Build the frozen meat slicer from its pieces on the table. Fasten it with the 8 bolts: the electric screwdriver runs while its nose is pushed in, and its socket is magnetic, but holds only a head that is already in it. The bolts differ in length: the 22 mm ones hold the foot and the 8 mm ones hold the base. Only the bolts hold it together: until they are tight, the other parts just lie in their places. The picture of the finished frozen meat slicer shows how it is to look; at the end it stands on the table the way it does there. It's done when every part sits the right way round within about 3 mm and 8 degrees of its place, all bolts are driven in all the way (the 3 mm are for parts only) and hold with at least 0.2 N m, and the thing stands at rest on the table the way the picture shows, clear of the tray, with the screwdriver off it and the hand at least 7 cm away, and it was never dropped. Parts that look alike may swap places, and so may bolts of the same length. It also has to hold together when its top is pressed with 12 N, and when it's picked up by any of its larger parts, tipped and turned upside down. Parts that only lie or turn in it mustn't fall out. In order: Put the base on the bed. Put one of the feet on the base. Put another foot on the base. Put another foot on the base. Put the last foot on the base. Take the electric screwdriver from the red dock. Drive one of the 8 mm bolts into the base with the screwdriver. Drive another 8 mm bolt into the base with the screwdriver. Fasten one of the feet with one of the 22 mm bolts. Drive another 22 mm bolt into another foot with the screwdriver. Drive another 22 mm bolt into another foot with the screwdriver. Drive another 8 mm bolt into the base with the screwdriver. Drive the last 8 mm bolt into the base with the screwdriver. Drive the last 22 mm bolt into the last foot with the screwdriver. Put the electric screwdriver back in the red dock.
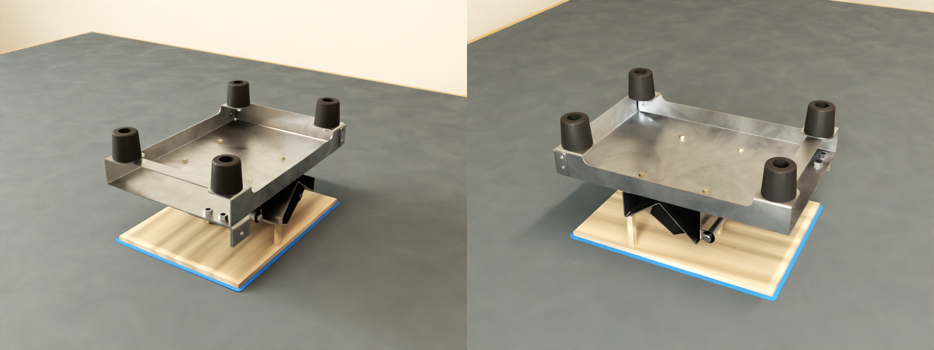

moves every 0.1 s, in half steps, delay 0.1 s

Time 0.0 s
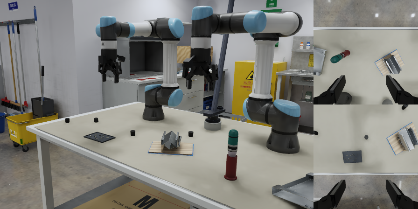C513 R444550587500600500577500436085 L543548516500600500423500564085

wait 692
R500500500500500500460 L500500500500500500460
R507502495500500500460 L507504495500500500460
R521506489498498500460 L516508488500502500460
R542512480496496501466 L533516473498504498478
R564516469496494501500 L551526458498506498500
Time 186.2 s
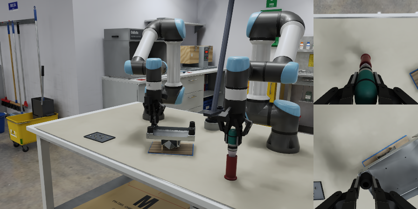C513 R498598585500600500577500436025 L573591493500600500424500565035

L500432500
R500500500 L498426500
L497426505
L491428509
R500492500 L477432523
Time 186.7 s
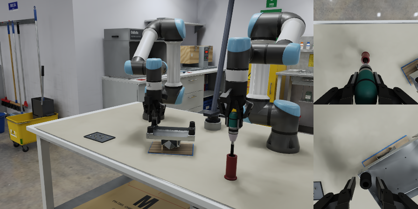C513 R498598585500600500577500436046 L573573493500600500424500565035

R498484500 L463440540
R496470501500502500500 L451450553
R492460501500504500462 L442458561
R481456507500510500500 L439464565
R465458513500518500500 L437470572
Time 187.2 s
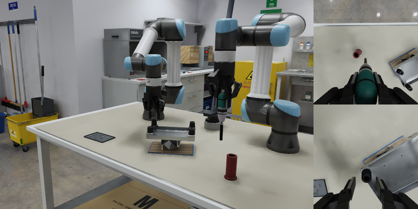C513 R497592585500600500576500435045 L562558505501600500424501565035

R448468520500526500500 L436474576
R435480525500532500500 L436476578
R429492528502536500500 L436476578
R427500527502536500500 L434478574
R425508527500536500500 L432484574
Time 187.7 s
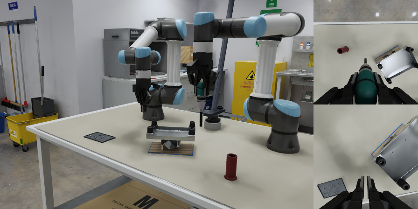C513 R481585591501600500554500416007 L543550527501600500424501565035

R427514529500536502500 L434486574
R427518529502538502500 L432488574
R425522527502538502500 L430488575
R427524527500536502500 L432490574
R429526526500536502500 L432490576
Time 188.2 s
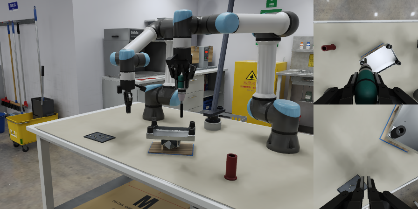C513 R461590599501600500522500402007 L525547547501600500424501565035

R429528526500536500500 L430490577
R429532524500536500500 L432490576
R429534524500538502500 L432488576
R428538522500538502500 L434488576
R430540522500536502500 L434488574
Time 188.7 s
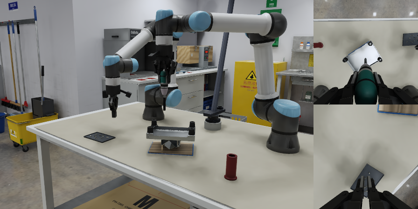C513 R441598605501600500487500401007 L506544568501600500424501565035

R433542524500536502500 L434490572
R437544525500536502500 L437492566
R439548527500536500500 L442494561
R443552524500536500500 L456494545
R448552518500534502500 L474496528
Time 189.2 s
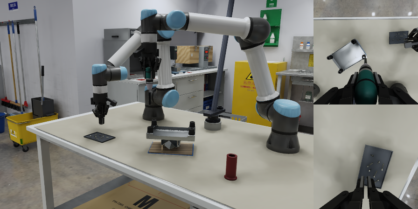C513 R423610612501600500454501411007 L490542587501600500424501565035

R461548512500528502500 L490496512
R473540510500520502500
R486528504500512502500 L500498498
R494516501
L500498500
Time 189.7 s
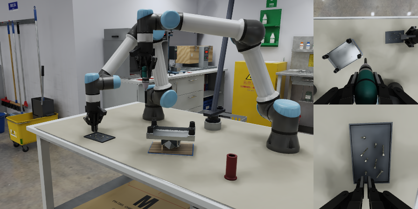C513 R415621615501600500438501422007 L487542589500600500424500565035

hold
hold
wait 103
R502504502500504500500
R502508502500506500500
R500510502500504500500
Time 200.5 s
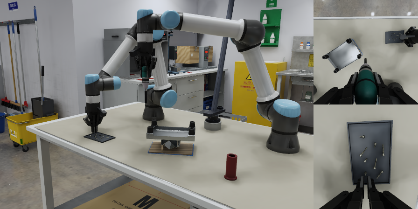C513 R415622615500600500437501423007 L487542589500600500424500565035

R500510500
R500508500
R500504500
R500502500
R500504500
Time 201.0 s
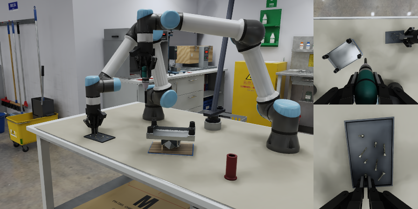C513 R415624615500600500435501424007 L487542589500600500424500565035

R500504500
hold
R500502500
hold
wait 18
R500502500500500500495
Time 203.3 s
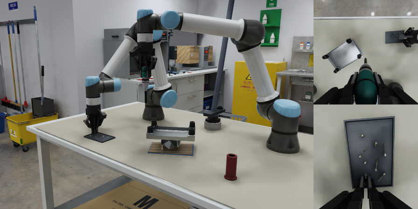C513 R415624615500600500435500424006 L487542589500600500424500565035

hold
hold
hold
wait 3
R500496500
R500488500498500498500
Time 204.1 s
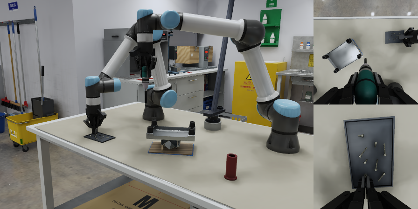C513 R415624615500600500435501424002 L487542589500600500424500565035

R506470497495500495500
R516456496492500489500
R531444490485500482500
R546440485480500475500
R560442483476500471500
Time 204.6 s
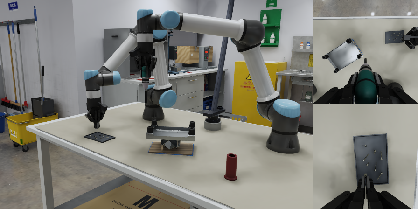C513 R422612613512599490435500424002 L487542589500600500424500565035

R572448482475500469500
R578456479475500469500
R580460479473500467500
R580466480473498467500
R582470480473498467500
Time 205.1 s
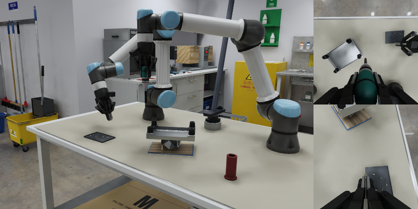C513 R442600608538587468435500424002 L487542589500600500424500565035

R584474478475500467500
R584476478475500467500
R584478478473498467500
R581478476473500469500
R576478477476500471500
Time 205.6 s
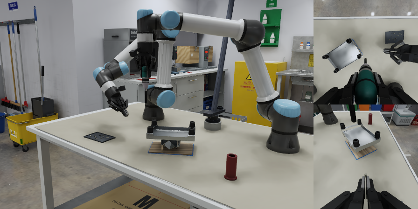C513 R463594602557566452436500423002 L487542589500600500424500565035

R568480480478500473500
R549486487483500480500
R533492493490500487500
R516494496495498493500
hold
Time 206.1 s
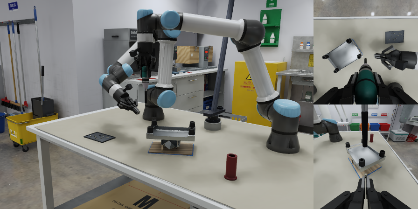C513 R476590598568547443436500423002 L487542589500600500424500565035

R500500500
hold
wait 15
L500500500502500502500
L498504498505500505500
L494512499508500511500
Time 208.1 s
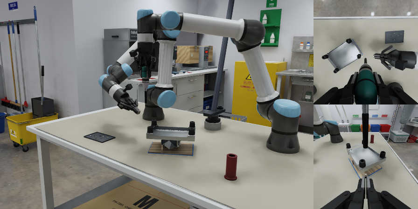C513 R476590598568547444436500423002 L487542589499600501424499565035

L492520499514500516500
L492524499517500520500
L492528499515500518500
L492524503512500514500
L494516501507500509500
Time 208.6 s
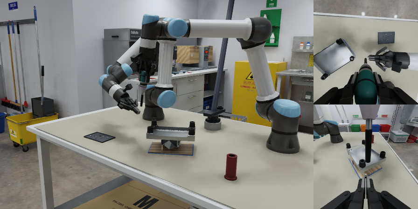C513 R476590598568547444436500423002 L485549589486598513425481563035

L498506500
hold
hold
hold
hold
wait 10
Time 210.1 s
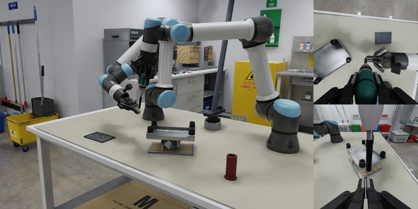C513 R476590598568547444436500423002 L485551589483597515426477563035

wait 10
L500502502
L503504504
L503506506
L501504506
L501506504
L501506504
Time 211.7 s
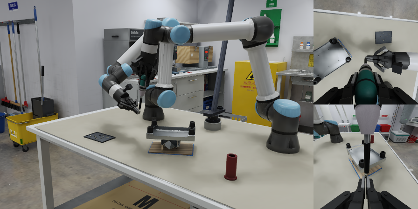C513 R476590598568547444436500423002 L485552590483597515426477563035

L500504502502492500500
L502502502504482497500
L502500500505474495500
L500500498505470495500
L500500498505470495500
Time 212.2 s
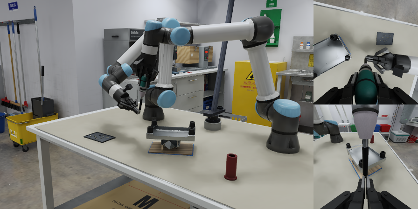C513 R476590598568547444436500423002 L485554591483597515418477553035

L500500500505470495500
L500500500505466495500
L500500502507462493500
L500500502507462493500
L500502502507462493500
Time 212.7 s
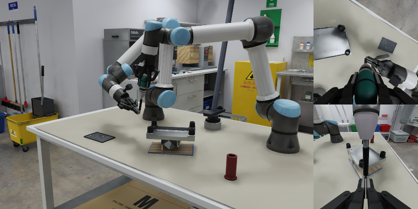C513 R476590598568547444436500423002 L485554591483597515404480520035

R500498500 L500502502504484497500
L500502500496522503500
L500500500493548507500
L498500500491558509500
L498498500489560510500
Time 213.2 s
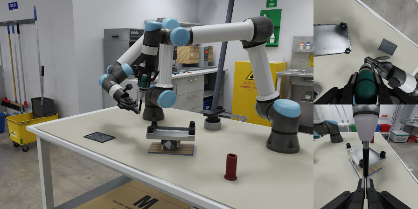C513 R476590598568547444436500423001 L485554591483597515407479531035

L498498502489558510500
L500500502491558509500
L500500500491558509500
L500498500491556509500
L500498500489558510500
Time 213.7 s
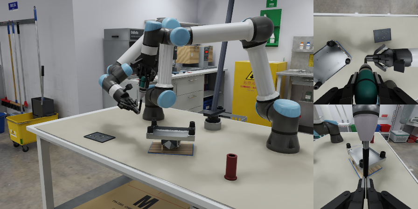C513 R476590599568547444436500423001 L485554591483597515436477573035

L500498502489558510500
R500500500 L500498500491554509500
L500498500493538507500
L498498500498518502500
L498498500500504500500
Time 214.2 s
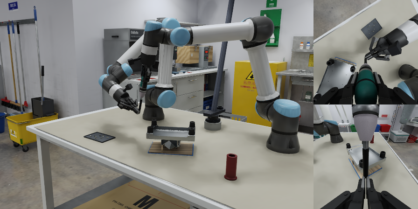C513 R476590598568547444436500423002 L485554591483597515481482596035

hold
hold
hold
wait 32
R500502500500500500514
R500502500500500500503
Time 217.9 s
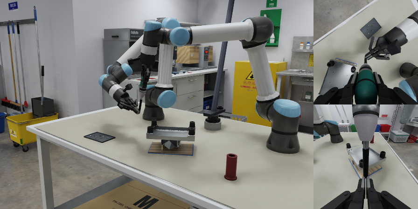C513 R476590598568547444436500423002 L485554591483597515481482596035

hold
hold
L502496498
L506490497
R498498502 L517484490498500498500
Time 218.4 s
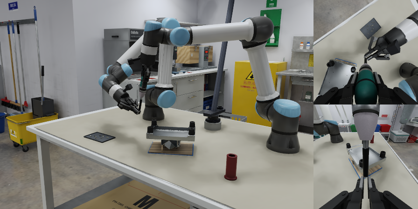C513 R476590598568547444436500423008 L485554591483597515481481596035

R493494505 L535478479495500495500
R484490512500498502500 L556488468493500491500
R474488518499494506500 L575506461490500487500
R469490521500486512500 L581532462488500486500
R464494519501478518500 L576554465488500486500
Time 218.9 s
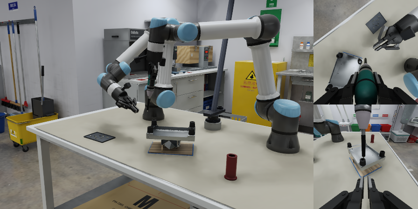C513 R472588602568549445438498421008 L499553583490599510480489597035

R462500516499474524500 L559568471488500486500
R464504513500472526500 L540566480490500487500
R465508511500470526500 L525550488493500493500
R465512509502470526500 L511530494495500497500
R464514505502470526500 L504514497
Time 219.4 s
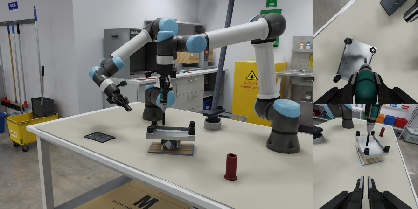C513 R463588605567562460459487410008 L511568578499600502480498598035

R464518501500472526500
R464522499500472526500
R465524499500470526500
R467524499500470528500
R469528496500472528500
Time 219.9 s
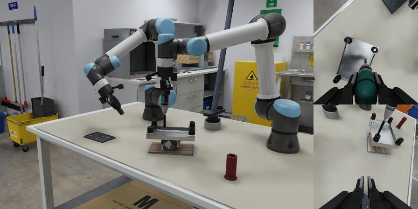C513 R452594606558579479493480402008 L511570577500600501480499598035

R471530494500472526500
R473530494500472526500
R477530495498472529500
R479532495498472529500
R481534495500472526500
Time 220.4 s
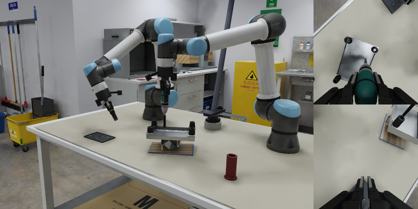C513 R445603605540591492524481405008 L511570578500600501480499598035

R481534495500472526500
R483534496498472529500
R483536496498472529500
R485538496500472528500
R486538498500472526500
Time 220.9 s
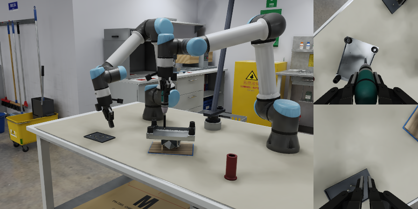C513 R440612603518598499552489415008 L511570577500600501480499598035

R490536499499474524500
R492534499499480520500
R496526499498486514500
R498518500
hold
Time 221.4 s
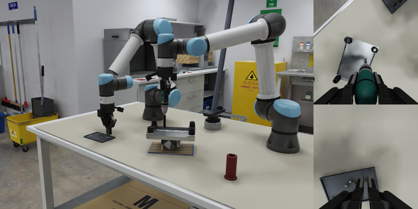C513 R437621603501600500568499427008 L511570578500600501480499598035

R500502500500500502500
hold
hold
hold
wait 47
R500504500500498500500 L500502500
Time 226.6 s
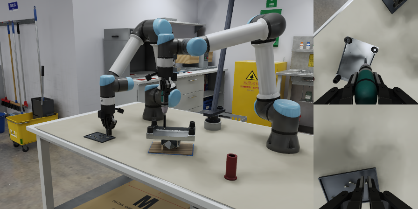C513 R437621603500600500568500427008 L511570577500600501480499598035

R500510500500494500500 L502508500
R500512500 L502512498
R502510500500498500500 L502510498
R502508500 L502508498
L500506500
